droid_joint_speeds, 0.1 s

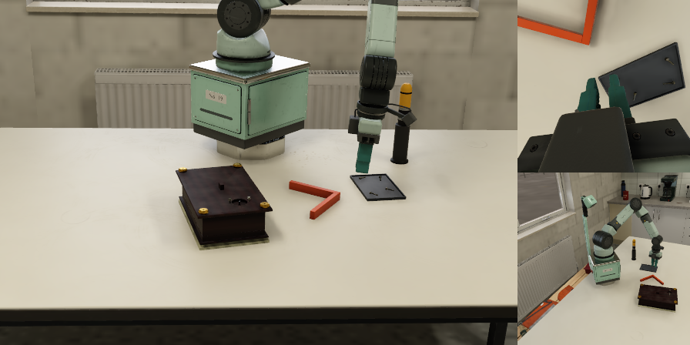R joints -27 56 -39 114 55 35 94, 418 -66 83, -6 -5 -100, -59 80 0, 17. Camera 1315 -1418 710, -62 69 -38, 74 68 2

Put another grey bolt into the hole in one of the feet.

[-0.38, 0.06, 0.09, -0.03, 0.38, -0.15, 0.76, 0.82]
